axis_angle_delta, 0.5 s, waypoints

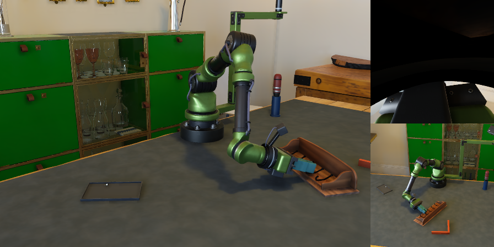R 475 -47 35, 49 82 -30, -87 50 -6, 6. Camera 920 -933 443, -71 65 -29, 68 74 0

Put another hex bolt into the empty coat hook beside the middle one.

position: 0.0 0.0 -0.2; rotation: 0.94 -0.31 -0.12 0.1; gripper: 0.3
